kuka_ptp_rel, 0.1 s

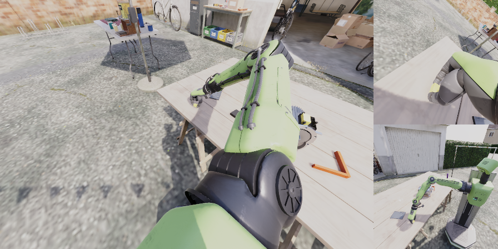R joints -50 109 76 17 105, 476 -559 36, 3 0 -100, 100 8 3, 9, tips 15 30 124, 15 65 125, 7 44 64, -10 42 57. Torso joints 585. Base. Head -48 50. Camera 102 -58 576, 43 -48 -77, -74 -67 0

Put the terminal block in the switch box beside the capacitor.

PTP_REL {A1 0.05, A2 0.00, A3 -0.08, A4 0.18, A5 0.00}
GRIP(0.0)
SET_torso({t1 10.2})
